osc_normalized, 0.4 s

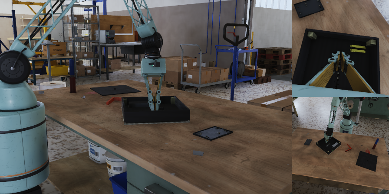R 599 -286 55, -20 -29 -94, -84 55 0, 6. Base. Camera -323 -1336 419, 62 75 -22, 77 -64 0

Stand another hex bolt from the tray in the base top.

[0.003, 0.004, -0.033, 0.000, 0.000, 0.000, 1.00, 0.000, 0.000, 0.000]
